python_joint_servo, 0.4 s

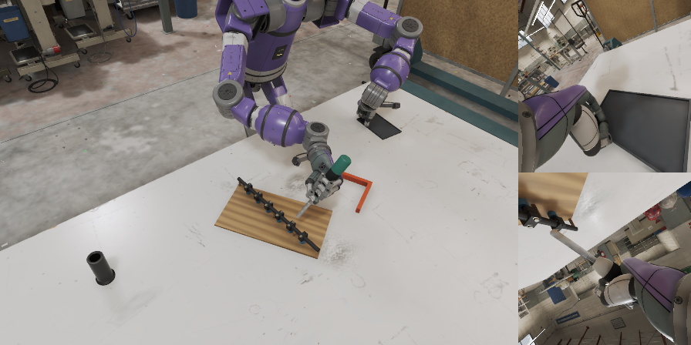R joints 86 38 -64 76 -28 -64 -22, 723 -377 965, 40 -88 26, 89 31 -35, 0, tips 35 64 103, 20 38 67, 5 37 67, -10 35 60. L joints 108 31 -107 97 94 -103 -152, 395 175 759, -2 2 -100, 76 -65 -3, 0, tips 18 -38 105, 19 -56 106, 6 -43 72, -10 -40 64. Torso joints 370. Base. Camera 1149 -800 1596, -61 39 -69, 53 85 1
right.servo_j([1.501, 0.667, -1.110, 1.333, -0.491, -1.111, -0.379])
right.gripper.move(0.000)
right.move_thumb(0.035, 0.064, 0.103)
right.move_index(0.020, 0.038, 0.067)
right.move_middle(0.005, 0.037, 0.067)
right.move_ring(-0.010, 0.035, 0.060)
left.servo_j([1.890, 0.549, -1.863, 1.689, 1.640, -1.793, -2.658])
left.gripper.move(0.000)
left.move_thumb(0.018, -0.038, 0.105)
left.move_index(0.019, -0.056, 0.106)
left.move_middle(0.006, -0.043, 0.072)
left.move_ring(-0.010, -0.040, 0.064)
torso.move(0.370)
base.move(0.000, 0.000, 0.000)

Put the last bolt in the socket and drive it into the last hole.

right.servo_j([1.502, 0.667, -1.108, 1.335, -0.484, -1.110, -0.381])
right.move_thumb(0.034, 0.064, 0.102)
right.move_index(0.022, 0.046, 0.057)
right.move_middle(0.005, 0.045, 0.061)
right.move_ring(-0.010, 0.044, 0.053)
left.servo_j([1.889, 0.548, -1.863, 1.687, 1.641, -1.793, -2.658])
left.move_index(0.019, -0.055, 0.107)
